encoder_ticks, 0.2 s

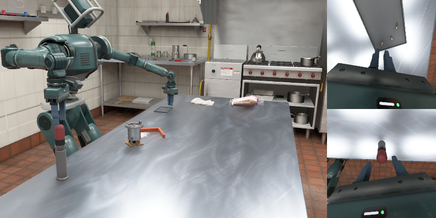R joints 113 86 -113 70 -88 91 148, 372 -637 232, 0 0 -100, 27 -96 0, 58. L joints 45 71 -63 60 -94 70 -135, 410 600 35, 0 -1 -100, -85 52 -1, 14. Torso joints 412. Base. Camera 1095 -1598 553, -31 92 -24, 95 32 1
3333,3023,767,2846,1042,3081,3735,58,2557,2857,1336,2734,980,2840,512,14,412,0,0,2048

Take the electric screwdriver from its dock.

3281,3024,748,2842,1064,3013,3730,58,2557,2857,1336,2734,980,2840,512,14,412,0,0,2048
